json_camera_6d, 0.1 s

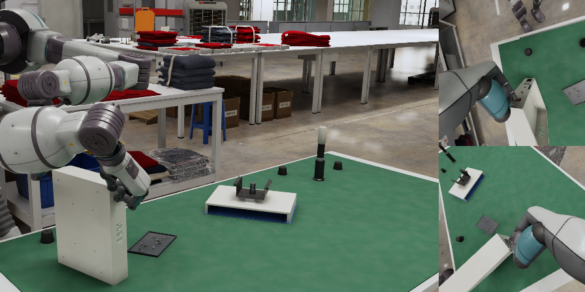R -251 124 1323, -49 52 70, 83 52 19, 0, tips 29 54 100, 25 61 154, 8 55 93. L -438 84 1453, 56 79 -23, 74 -61 -27, 0, tips 29 -55 100, 26 -57 153, 8 -54 93. Base. Camera 715, 3 -97 -26
{"right": {"position": [-0.251, 0.124, 1.323], "rotation": [0.270, -0.678, 0.683, 0.830, 0.524, 0.192], "gripper": 0.000, "thumb": [0.029, 0.054, 0.100], "index": [0.025, 0.061, 0.154], "middle": [0.008, 0.055, 0.093]}, "left": {"position": [-0.438, 0.084, 1.453], "rotation": [0.356, 0.014, 0.934, 0.745, -0.608, -0.275], "gripper": 0.000, "thumb": [0.029, -0.055, 0.100], "index": [0.026, -0.057, 0.153], "middle": [0.008, -0.054, 0.093]}, "base": [0.000, 0.000, 0.000]}

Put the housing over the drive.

{"right": {"position": [-0.256, 0.122, 1.326], "rotation": [0.266, -0.679, 0.684, 0.825, 0.527, 0.202], "gripper": 0.000, "thumb": [0.029, 0.055, 0.100], "index": [0.028, 0.046, 0.148], "middle": [0.008, 0.055, 0.093]}, "left": {"position": [-0.430, 0.082, 1.448], "rotation": [0.355, 0.019, 0.935, 0.739, -0.618, -0.268], "gripper": 0.000, "thumb": [0.029, -0.055, 0.100], "index": [0.030, -0.042, 0.145], "middle": [0.008, -0.054, 0.093]}, "base": [0.000, 0.000, 0.000]}
